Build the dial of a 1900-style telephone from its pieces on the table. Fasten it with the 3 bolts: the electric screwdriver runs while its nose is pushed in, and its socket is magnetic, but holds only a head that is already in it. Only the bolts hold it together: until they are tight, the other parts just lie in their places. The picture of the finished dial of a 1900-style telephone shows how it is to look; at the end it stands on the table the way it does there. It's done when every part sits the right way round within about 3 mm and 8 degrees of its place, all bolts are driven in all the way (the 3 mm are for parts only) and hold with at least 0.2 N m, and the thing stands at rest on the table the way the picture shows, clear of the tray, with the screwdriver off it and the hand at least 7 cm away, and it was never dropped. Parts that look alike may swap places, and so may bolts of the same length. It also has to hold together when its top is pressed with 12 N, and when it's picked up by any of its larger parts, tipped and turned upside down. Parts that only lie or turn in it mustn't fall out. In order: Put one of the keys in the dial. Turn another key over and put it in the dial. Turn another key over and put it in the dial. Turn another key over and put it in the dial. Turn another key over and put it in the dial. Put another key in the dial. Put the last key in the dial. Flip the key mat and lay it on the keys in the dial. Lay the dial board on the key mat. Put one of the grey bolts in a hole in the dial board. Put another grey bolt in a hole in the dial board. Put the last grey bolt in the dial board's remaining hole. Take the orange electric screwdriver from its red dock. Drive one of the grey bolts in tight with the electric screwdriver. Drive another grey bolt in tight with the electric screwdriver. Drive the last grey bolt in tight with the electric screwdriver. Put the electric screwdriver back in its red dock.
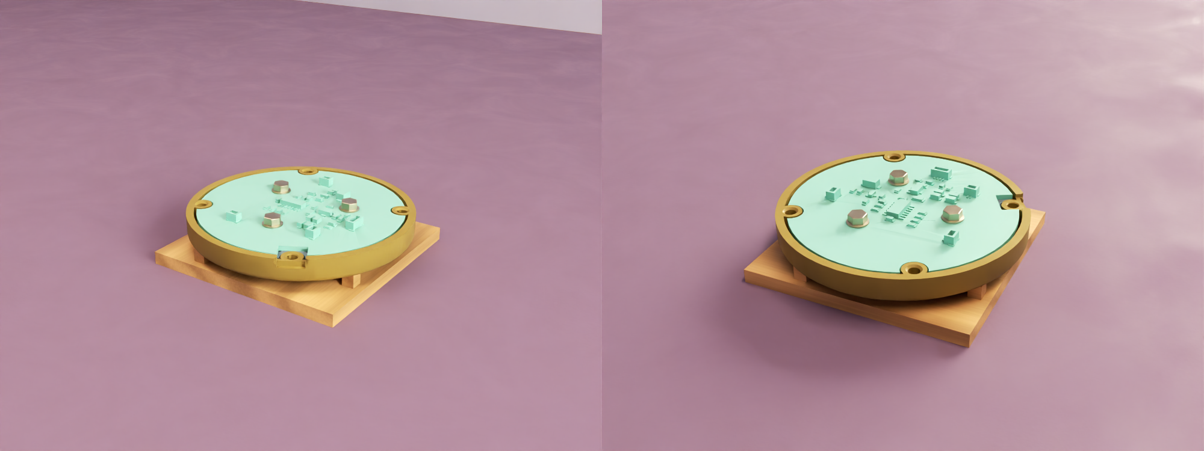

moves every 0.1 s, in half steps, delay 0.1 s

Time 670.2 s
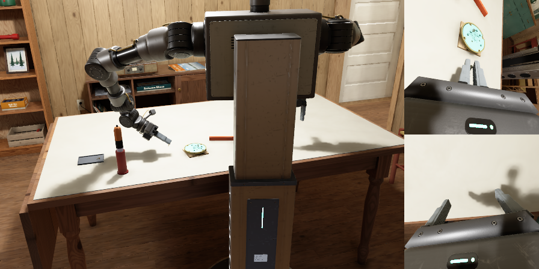C523 R602661656500600500593500536103e655562651 L463674636584553491520453414008e400576608

L602498492551526462500
L594498492547522464500
L580502491540518469500
L568504494534512473500
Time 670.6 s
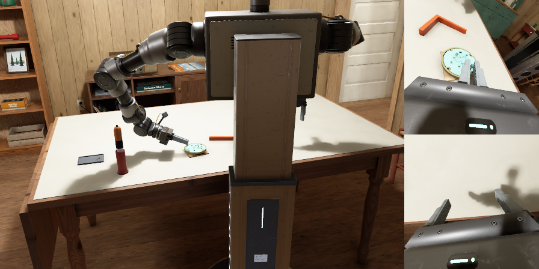C523 R602661656500600500593500536103e655562651 L483674634594533489494483402008e406587611

L546508498524506480500
L528514498515504489500
L512512499508502495500
hold
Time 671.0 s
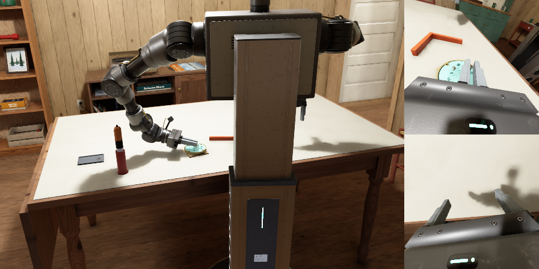C523 R602661656500600500593500536103e655562651 L491676634597523488488499401008e412595613

L500500500
hold
L500500500
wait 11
L500502500
L500506500
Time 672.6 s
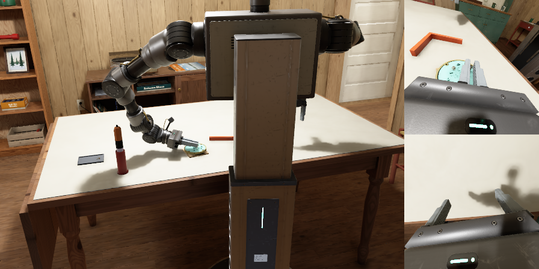C523 R602661656500600500593500536103e655562651 L491677634597523488488500401008e413596613

L500510500
L500510500
L500508500
hold
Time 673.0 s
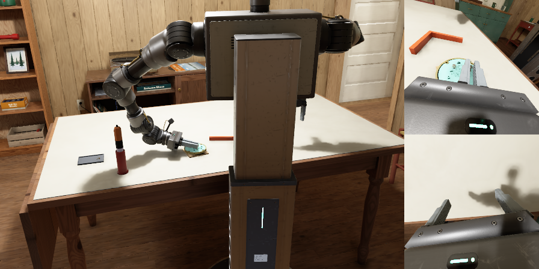C523 R602661657500600500593500536103e655562651 L491678634597522488488500401008e414597613

L500502500
hold
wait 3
L500504500
L502506500
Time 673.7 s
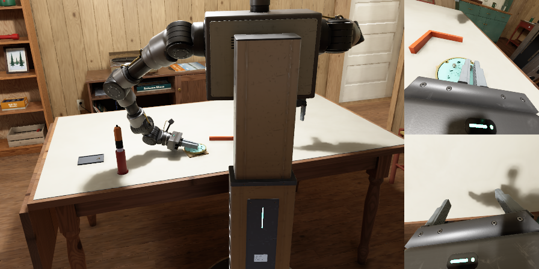C523 R602661656500600500593500536103e655562651 L491679634597523488488500401008e414598613

L502506500
L500504500
hold
L500502500
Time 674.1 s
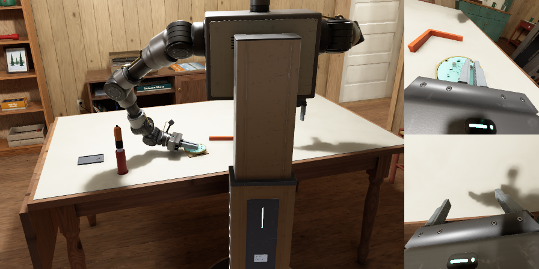C523 R602661656500600500593500536103e655562651 L491680634597522488488500401008e415599613

hold
hold
hold
hold
hold
hold
L502504500
hold
hold
L500504502
L500504500
hold
hold
L500504498
hold
L502504500
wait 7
L504502502
hold
L502502502
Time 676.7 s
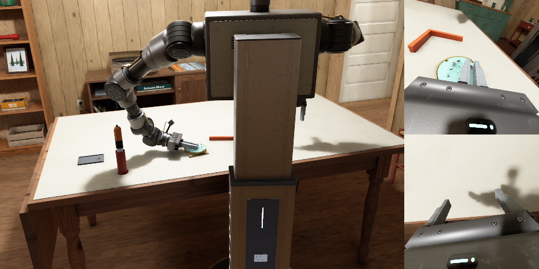C523 R602661656500600500593500536103e655562651 L491680634597522488488500401008e415599613

L500502502
hold
hold
L498502500502500500500
L500502498
